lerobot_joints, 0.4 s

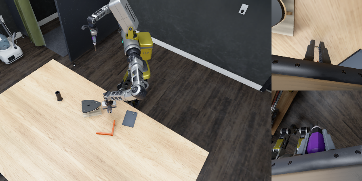R joints 115 74 -112 124 97 -89 39, 350 -298 1012, 0 0 -100, 18 -98 0, 32. L joints 40 88 -81 118 68 -55 129, 269 387 794, 0 -3 -100, -100 -6 0, 13. Torso joints 436. Base. Camera 284 1365 2222, -14 -63 -76, -99 16 5
{"right_j1.pos": 115.1, "right_j2.pos": 73.6, "right_j3.pos": -111.5, "right_j4.pos": 123.8, "right_j5.pos": 97.3, "right_j6.pos": -88.6, "right_j7.pos": 38.7, "right_grip.pos": 29, "left_j1.pos": 40.3, "left_j2.pos": 88.4, "left_j3.pos": -80.6, "left_j4.pos": 118.2, "left_j5.pos": 68.4, "left_j6.pos": -55.1, "left_j7.pos": 129.3, "left_grip.pos": 12, "t1.pos": 436.2, "forward.pos": 0.0, "left.pos": 0.0, "turn_left.pos": 0.0}

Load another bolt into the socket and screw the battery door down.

{"right_j1.pos": 115.2, "right_j2.pos": 73.6, "right_j3.pos": -111.4, "right_j4.pos": 123.8, "right_j5.pos": 97.4, "right_j6.pos": -88.7, "right_j7.pos": 38.7, "right_grip.pos": 0, "left_j1.pos": 38.5, "left_j2.pos": 85.8, "left_j3.pos": -81.8, "left_j4.pos": 116.3, "left_j5.pos": 64.3, "left_j6.pos": -54.0, "left_j7.pos": 132.0, "left_grip.pos": 9, "t1.pos": 436.4, "forward.pos": 0.0, "left.pos": 0.0, "turn_left.pos": 0.0}
